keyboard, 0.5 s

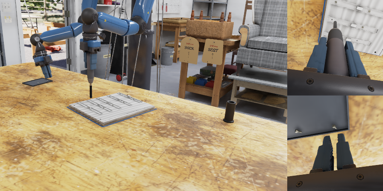R -557 444 1604, 30 94 -17, 51 -1 86, 12. L -234 287 1248, 0 100 0, 74 0 -67, 31. Base. Camera 1244, 2 32 95, 100 -5 0

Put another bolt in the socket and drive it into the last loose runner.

R> a3 f1 w5 q6 j1 L> x31
